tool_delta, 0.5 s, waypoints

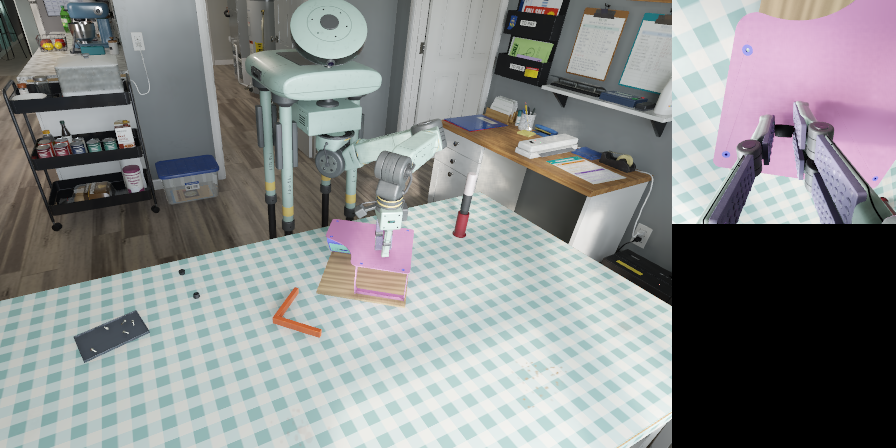R 148 623 906, 2 99 12, -9 -12 99, 17. Base. Camera 777, 2 52 85, 100 -3 0

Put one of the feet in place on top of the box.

R506500508504465501492 B500500500
